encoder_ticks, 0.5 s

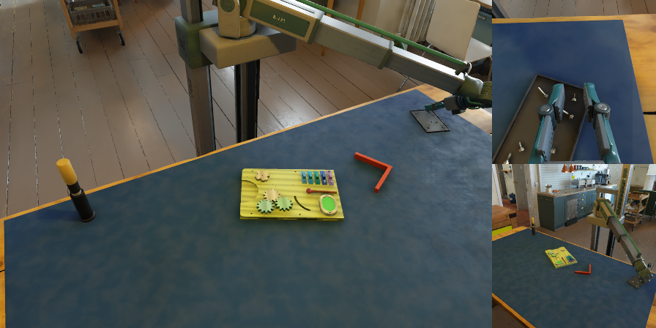R joints -44 75 246 246 34 -112 46, 536 639 35, -76 -1 -65, -2 100 0, 26. Torso joints 693. Base. Camera 1313 -603 872, -66 33 -67, 45 89 0
1543,2906,246,246,2436,777,2570,26,693,0,0,2048

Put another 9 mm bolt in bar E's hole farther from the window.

1545,2903,247,247,2441,776,2569,22,693,0,0,2048
